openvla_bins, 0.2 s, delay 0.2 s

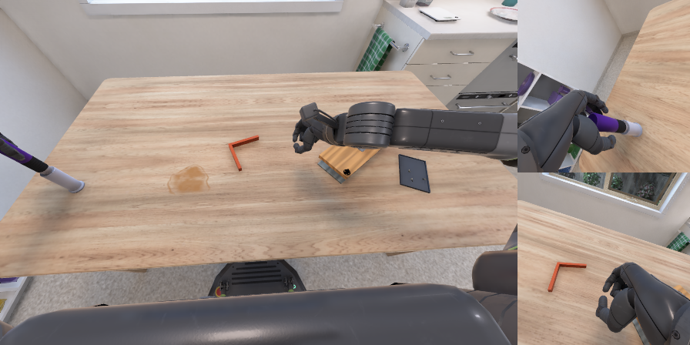R 103 -79 506, -38 47 79, 3 -85 52, 1, tips 17 35 106, 18 59 107, 7 43 74, -10 40 66, -21 39 60. L -642 -55 453, 1 60 80, 87 39 -30, 44, tips 15 -17 125, 24 -76 126, 6 -76 125, -10 -40 67, -22 -39 60. Base. Head -3 53. Camera 558, 1 -53 -85

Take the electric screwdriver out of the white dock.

128 128 128 128 128 128 2 128 128 128 128 128 128 128 128 128 128 128 128 128 128 128 127 130 132 128 128 128 117 128 128 128 128 127 128 128 127 128 128 128 128 128 128 128 128 128 128 128 128
